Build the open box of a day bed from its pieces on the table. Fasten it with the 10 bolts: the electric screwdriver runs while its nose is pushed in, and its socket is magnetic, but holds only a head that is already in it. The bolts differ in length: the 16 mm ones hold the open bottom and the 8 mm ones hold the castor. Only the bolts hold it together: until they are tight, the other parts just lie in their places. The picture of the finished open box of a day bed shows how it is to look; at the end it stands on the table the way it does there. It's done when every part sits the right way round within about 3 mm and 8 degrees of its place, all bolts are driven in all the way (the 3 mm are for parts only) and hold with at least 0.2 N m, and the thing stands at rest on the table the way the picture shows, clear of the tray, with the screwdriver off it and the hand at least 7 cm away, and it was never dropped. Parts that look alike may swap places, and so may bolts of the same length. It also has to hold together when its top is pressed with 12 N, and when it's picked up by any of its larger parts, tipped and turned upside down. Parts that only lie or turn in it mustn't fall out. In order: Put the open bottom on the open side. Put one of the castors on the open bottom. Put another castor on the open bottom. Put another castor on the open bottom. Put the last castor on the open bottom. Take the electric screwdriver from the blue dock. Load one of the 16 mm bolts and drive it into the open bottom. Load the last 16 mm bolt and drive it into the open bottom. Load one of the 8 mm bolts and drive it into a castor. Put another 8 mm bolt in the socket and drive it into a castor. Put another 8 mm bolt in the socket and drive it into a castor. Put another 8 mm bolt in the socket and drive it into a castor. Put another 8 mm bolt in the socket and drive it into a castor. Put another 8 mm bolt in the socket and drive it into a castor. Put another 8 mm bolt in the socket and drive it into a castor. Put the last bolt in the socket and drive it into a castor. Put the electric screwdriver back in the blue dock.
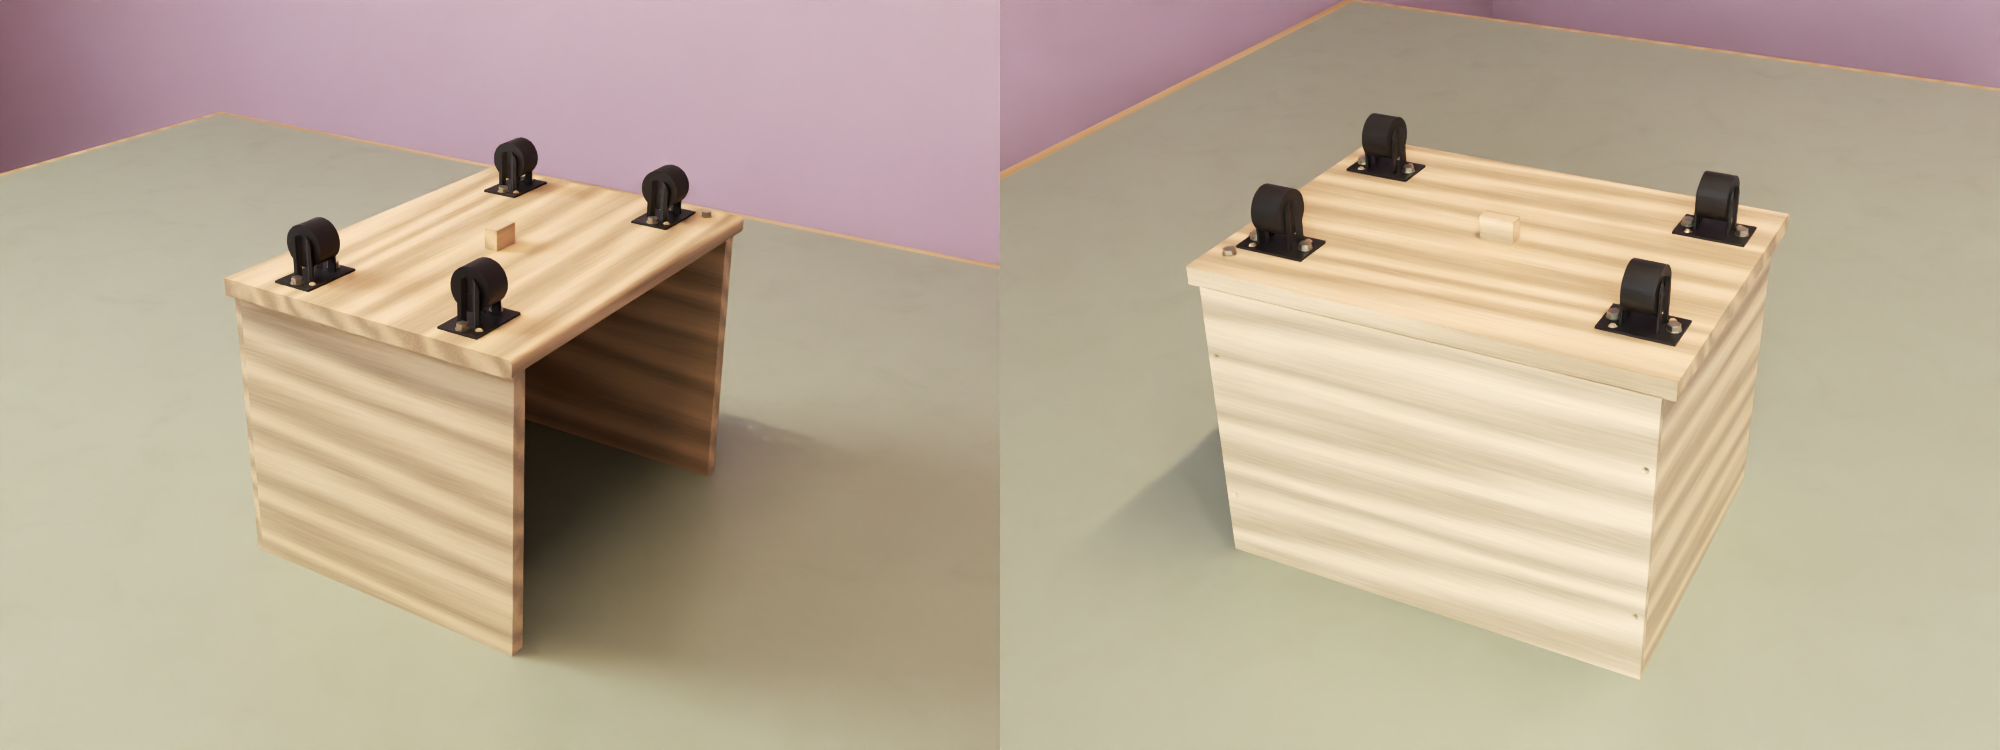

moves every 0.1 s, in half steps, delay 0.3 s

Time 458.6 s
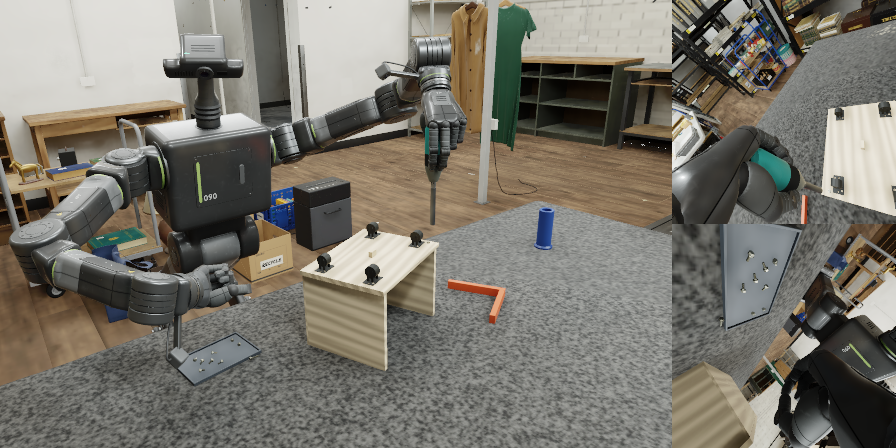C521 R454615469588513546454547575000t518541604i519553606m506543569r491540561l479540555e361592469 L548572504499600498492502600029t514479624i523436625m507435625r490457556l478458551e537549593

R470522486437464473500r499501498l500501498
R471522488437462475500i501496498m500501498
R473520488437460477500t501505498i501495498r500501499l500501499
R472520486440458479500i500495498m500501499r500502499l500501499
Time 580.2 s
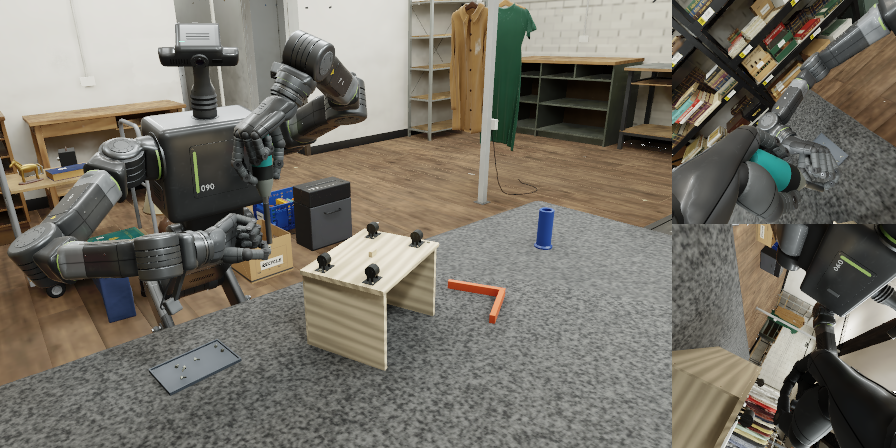C521 R466597472595526516483499599000t518540607i519552608m507544564r490542558l478541552e358596474 L471568472500600498588501548030t515480624i524436626m506436625r490457557l478458551e504542551

L498502502
L500502502
L500502502
hold
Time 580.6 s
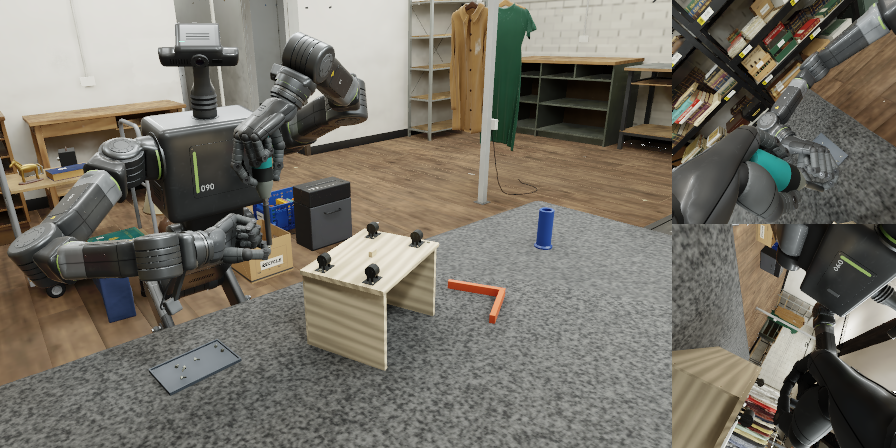C521 R466597472595526516483499599000t518540607i519552608m507545563r490543556l478542551e358596474 L470569472500600498588501548030t515480624i524436626m506436625r490457557l478458551e504542551

L499502504
L501494504
L501494504m500511496
hold
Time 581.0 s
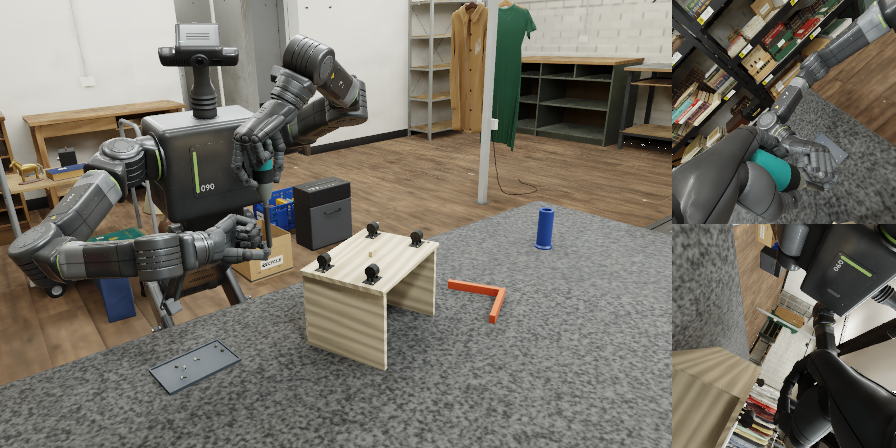C521 R466597472595526516483499599000t518540607i519552608m507545563r490543556l478542551e358596474 L470569472500600498588501548029t515480624i524436626m506436625r490457557l478458551e504543551

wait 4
Ri503485488 L501498506
L501502504500498500500
L501502504500486500500
L500500502500470500500
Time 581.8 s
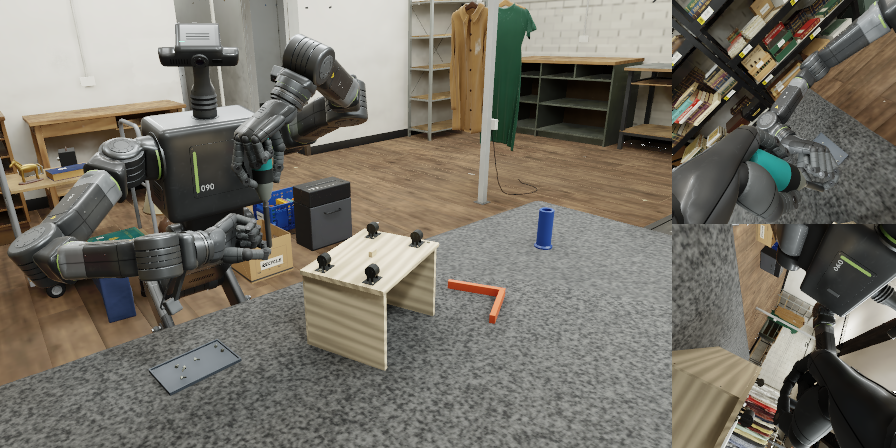C521 R466597472595526516483499599000t518540607i519552608m507545563r490543556l478542551e358596474 L470569472500600498588501548030t515480624i524436626m507436625r490457557l478458551e504543551

Rt501514492 L501498504500460498500
L501498504500458500500
L502498502500458500500
L502498500500458500500e509478521
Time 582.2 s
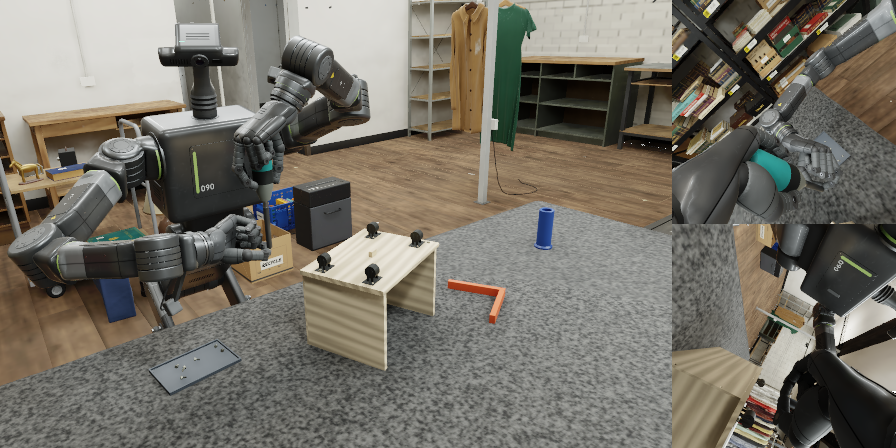C521 R466597472595526516483499599000t518540607i519552608m507545563r490543556l478542551e358596474 L470570472500600498583501556030t515480624i524436626m507436625r490457557l478458551e506542553

L502498500500458500500
L500496502498458500500
L501498504498458500500t503473493
Ri503486489 L503496503500458500500
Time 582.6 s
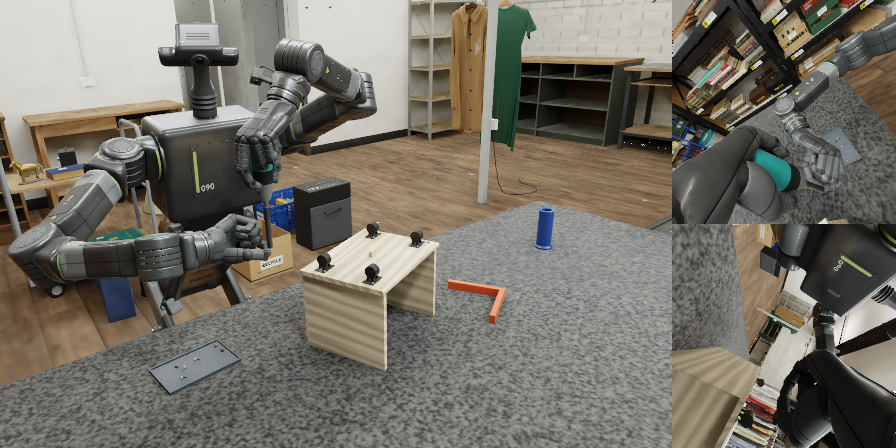C521 R466597472595526516483499599000t518540607i519551608m507545563r490543556l478542551e358596474 L470570474501600498564501576029t515480624i524436626m507436625r490457556l478458551e509539557

Rt501516490i502488492 L502496502500458500500e489468513
Ri503488491l501500500 L500494502498458500500
Rt501514491i502488492 L500494502498458500500
R501500504t501512492i502489492 L501494504498458500500t503473492
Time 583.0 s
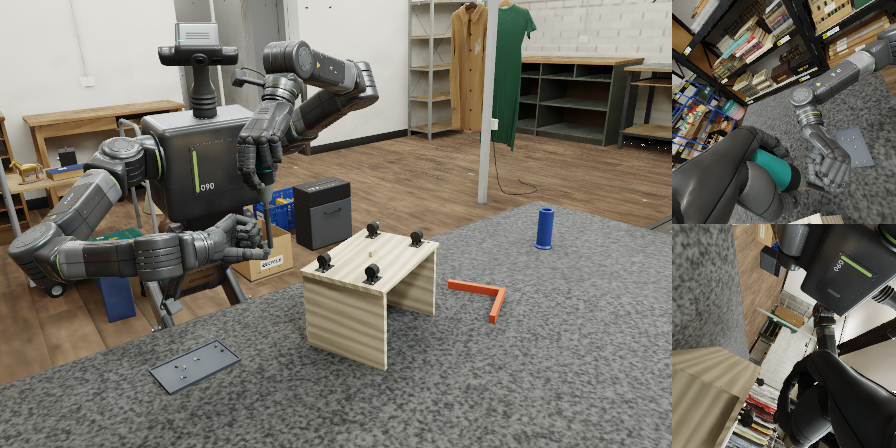C521 R466596472595526516483499599000t518541606i520550607m507545563r490543556l478542551e358596474 L470570475502600499541500591029t515480624i524436626m507436625r490457557l478458551e509534560

Rt501509494i502491494m500499501r500500501l501500501 L501496504500458500500
Rt500506497i501495497m500499502r500500502l501499502 L501494504500460500500e472470504
Rt500506496m500499503r500499503l501499502 L502494502500472500500
Rt500509495i501492495l500499502 L500490502
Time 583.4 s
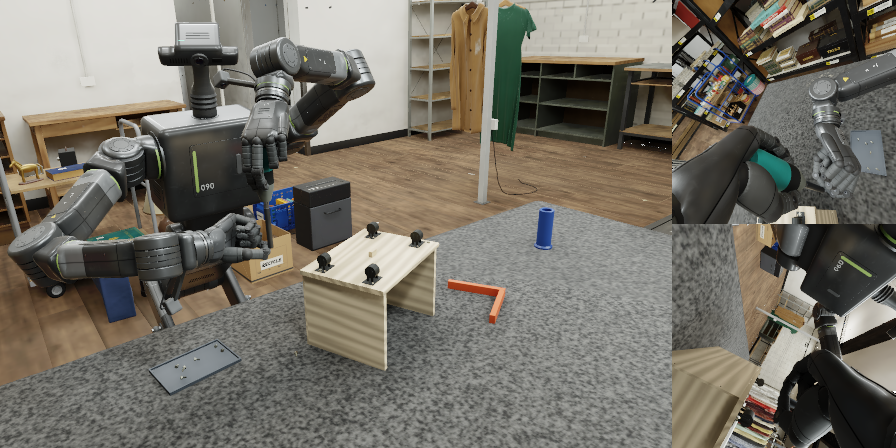C521 R466597472595526516483499599000t518542607i520550607m507545563r490543556l478542551e358596474 L469570477502600499514500599030t515480624i524436625m507436625r490457557l478458551e507528562

Rt500507496i500494496m500500502
hold
hold
Rt501508495i502493496
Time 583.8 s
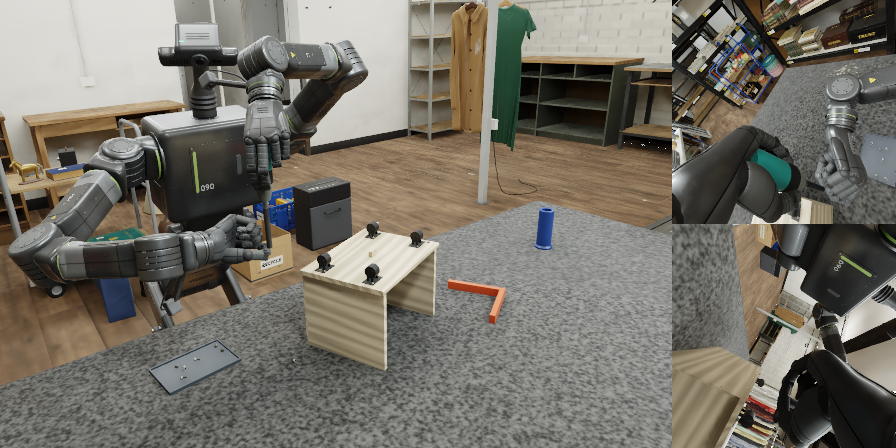C521 R466597472595526516483499599000t519542607i521550608m507544566r490542559l479541553e359596474 L468570477502600500495500600029t516480624i524436626m507436625r490457557l478458551e503524563

Ri502493495
Rt501509494
Ri502492495
Rt501510494i502492494
Ri502491494m500500499r500500499
Rt501511493l500500499 Lm499511495
Lt502473493
Rt501510494
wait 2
Ri502492494
hold
Lm500511495
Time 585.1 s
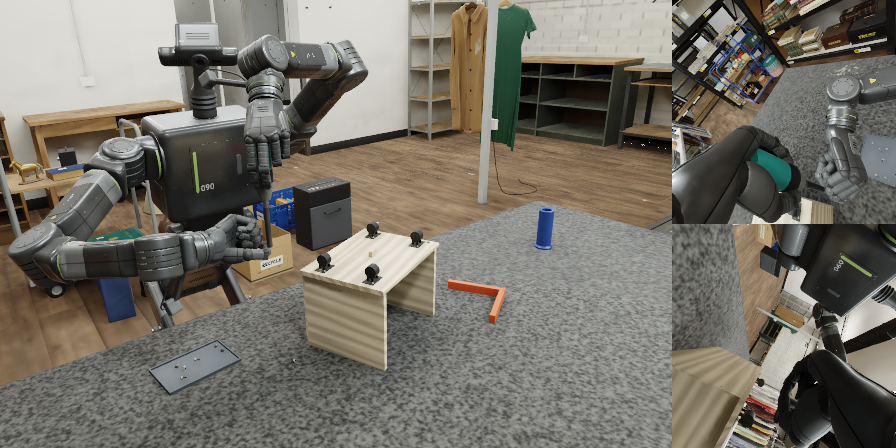C521 R466597472595526516483499599000t518542607i519550608m507544566r490542558l478541553e358596474 L468569477502600500495500600029t515480624i524436626m506436625r490457556l478458551e503524563

Ri502491494
hold
hold
Ri502492494
hold
hold
Ri502491494
hold
hold
hold
hold
hold
hold
Lt501473492
hold
hold
hold
hold
hold
hold
hold
hold
hold
hold
Lt502473492
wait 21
Lt503473493
hold
hold
L501482506
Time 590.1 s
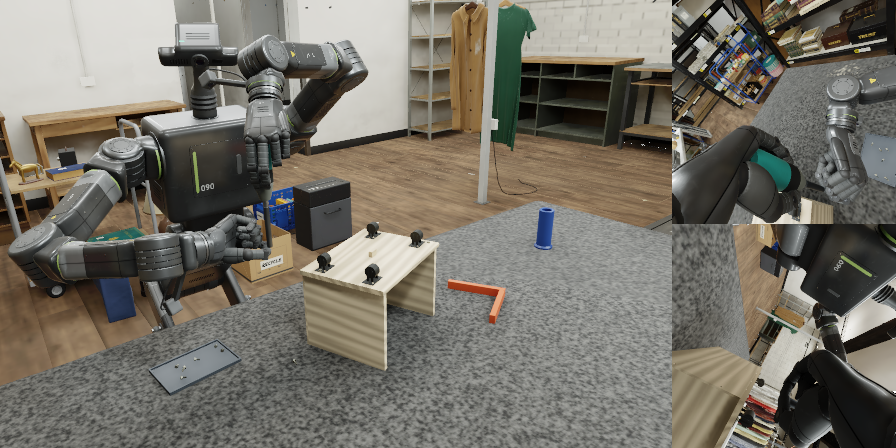C521 R466597472595526516483499599000t518542607i519550608m507544566r490542558l478541553e359596474 L468569477502600500495500600029t515480624i524436626m507436625r490457556l478458551e503524563

L504464507500502500500
R497504503t501508494i502493495m500500501r500500501l501500501 L514446515500516500500i497514495
R490516502498500500500t500505497i501496498m500500502r500499504 L529442528500534500500
R483534498490496500500t500497499i500505500m499499507l501499506 L539450534498544500500
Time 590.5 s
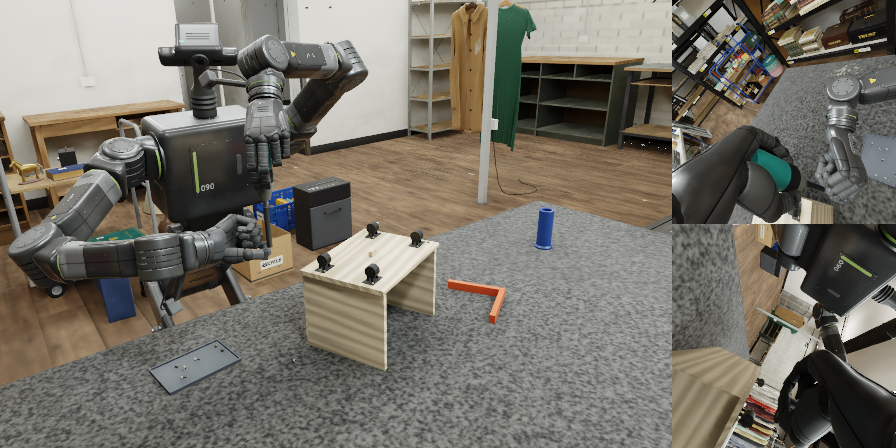C521 R466597472595526516483499599000t518542607i519550608m507544566r490542558l478541553e359596474 L468569477502600500495500600029t516480624i524436626m507436625r490457556l478458551e503524563

R476548495478492501500t500493500i499509500l500499505 L539464534498542500500t502473492
R469552491461484501500m500500505r500500502 L526480525500530500500
R465540491446478498500r500500502l500500502 L511490512500516500500e510504506
R465528491436472496500m500500502r500500502 L499494504
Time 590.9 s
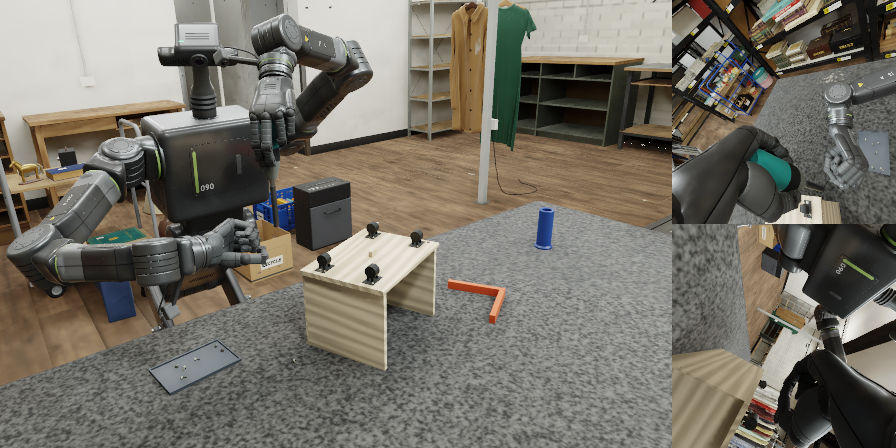C521 R465600472595526516483501599000t518542606i520551607m507544568r490541561l479540555e357597474 L473560480502600499512500599030t516480624i523436626m507436625r490457556l478458551e508525566

R466524495430470497500r500500502
R468524495430466499500r500500502
R472524494432462499500
R472524492434458500500
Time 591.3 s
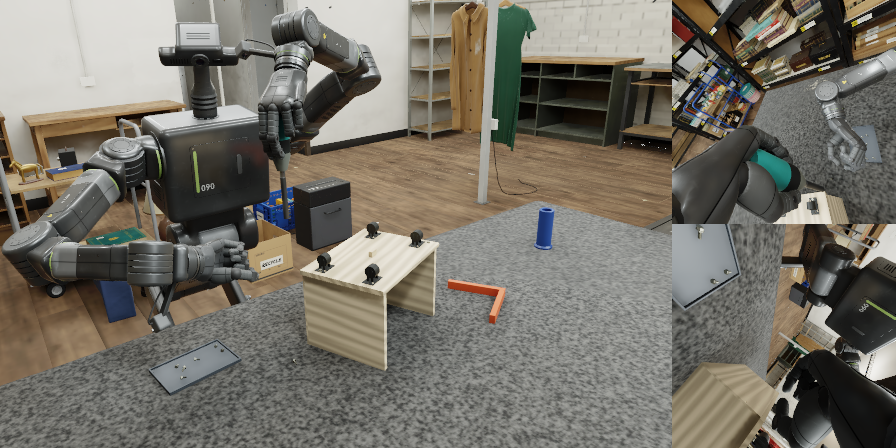C521 R458609471593531520471531590001t518535607i518559608m506544574r490540564l479539559e355595474 L477558482502600498526501596030t516480624i523436626m507436625r490457556l478458551e511526568

R469524491436458500500
R469522491436456500500 Lt501473493
R470522493439452502500
R472520494442450505500
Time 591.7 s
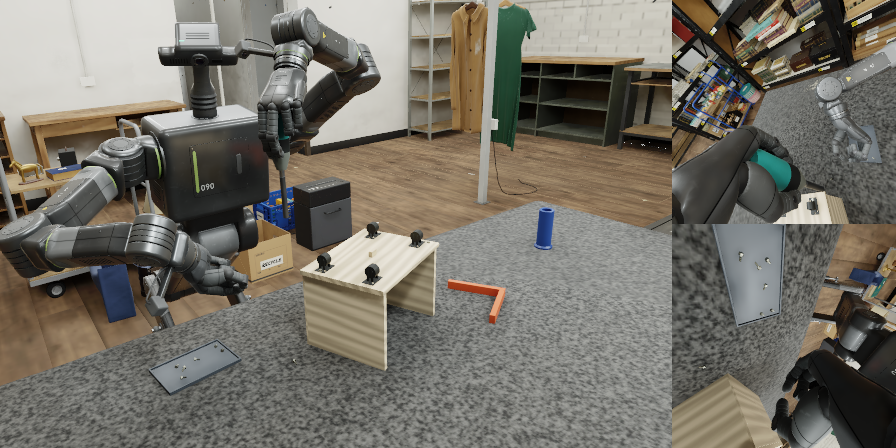C521 R452614470588540526453566558002t518535607i518559608m506543574r490540566l479539559e354590473 L477557482502600498526501596030t516480624i523436626m507436625r490457556l478458551e511526568

R472520492444448507500
R472522492444446507500
R470524494444444508500 L501496504
R470524496447442510500
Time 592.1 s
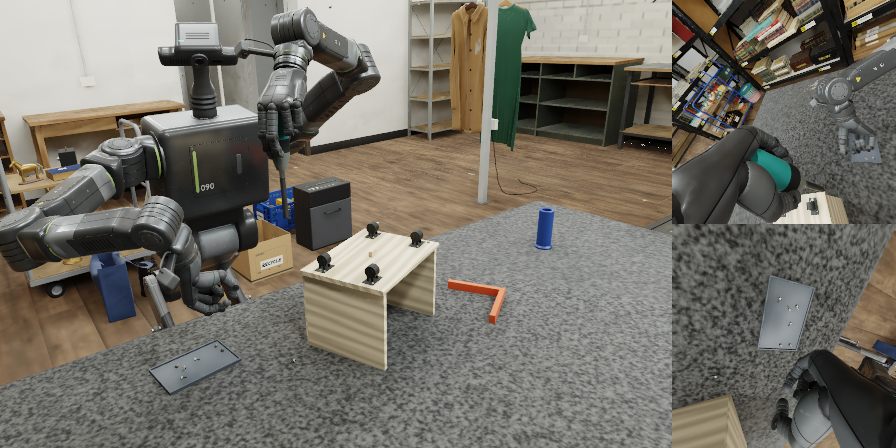C521 R445620469578552534442581511002t518535607i518559608m506543574r490540566l479539559e352587473 L477557482502600498526501597030t515480624i523436626m507436625r490457556l478458551e511526568

R470524496447440512500
R470524496448438516500
R470522496451440517500
R470522496453440519500
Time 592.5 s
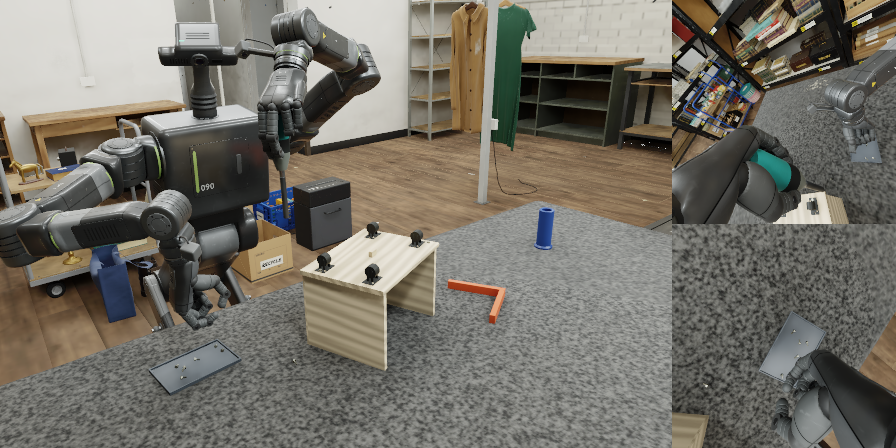C521 R438626468562569538444572461002t518535607i518559608m506543574r490540566l479539559e350585473 L477558482502600498526501596030t515480624i523436626m507436625r490457556l478458551e511526568

R470524496453440519500
R473526498453440521500e484492504
R473526498454440523500
R473526498458446524500
